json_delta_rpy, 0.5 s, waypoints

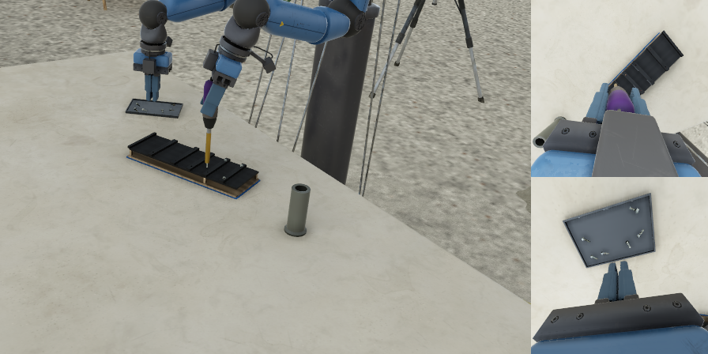R 415 -172 60, 1 1 -100, -72 69 0, 7. L 495 218 196, 29 -18 -94, -54 -84 -1, 38. Base. Camera 1222 1280 735, -57 -67 -48, -79 61 9

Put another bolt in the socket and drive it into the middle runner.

{"right": {"position": {"x": 2.7, "y": -49.2, "z": -6.5}, "rotation": {"roll": 3.1, "pitch": -3.3, "yaw": 40.2}, "grip": 0.18}, "left": {"position": {"x": -0.1, "y": 0.1, "z": 0.8}, "grip": 0.29}, "base": {"forward": 0.0, "left": 0.1, "turn_left": 0.0}}
